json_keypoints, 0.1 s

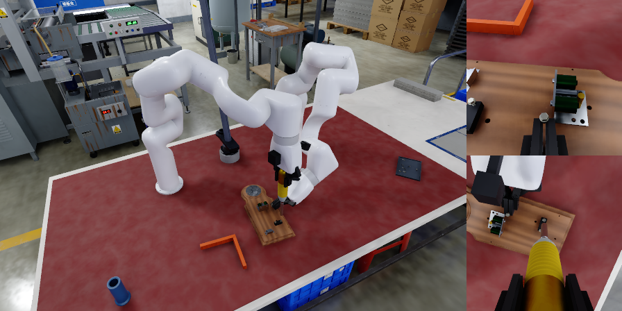R 485 -3 247, 0 0 -100, 98 21 0, 34. L 414 27 40, 0 -88 -47, -100 0 0, 2. Camera 1057 -404 858, -74 30 -60, 41 91 -6
{"right": {"points": [484.7, -3.8, 366.8, 459.0, -8.9, 246.6, 511.4, 2.3, 246.9]}, "left": {"points": [413.9, 133.2, 95.8, 403.1, 27.2, 39.6, 424.9, 27.2, 39.6]}}

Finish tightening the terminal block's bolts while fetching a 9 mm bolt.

{"right": {"points": [484.2, -6.1, 366.8, 464.8, -10.0, 246.7, 504.5, -1.1, 246.8]}, "left": {"points": [413.7, 133.0, 93.5, 403.9, 27.2, 36.7, 423.9, 27.3, 36.7]}}
